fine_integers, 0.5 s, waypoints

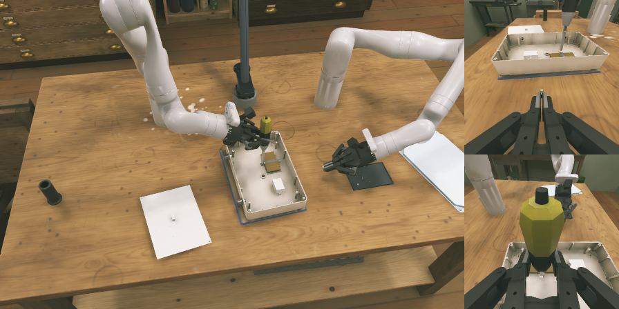R 351 -6 173, -7 85 -52, 100 9 1, 32. L 422 228 60, 0 -90 -45, -100 0 0, 2. Camera 1148 -214 1131, -61 8 -79, 14 99 0
35145,-585,17330,-15116,-16614,-8634,3244,42194,22832,5957,15383,-15409,9508,200

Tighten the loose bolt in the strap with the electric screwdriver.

35036,-526,16475,-15022,-16547,-8709,2403,42185,22829,5959,15412,-15295,9590,0
